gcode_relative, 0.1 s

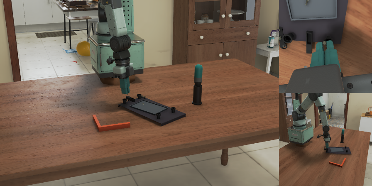R 380 -66 75, 6 7 -100, 61 -79 -2, 6. Camera 1975 -529 685, -89 30 -35, 32 95 -1

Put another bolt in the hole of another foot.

G91 G1 X-2.6 Y-3.8 Z-4.1 A2.2 B-2.8 C0.0 S0.2
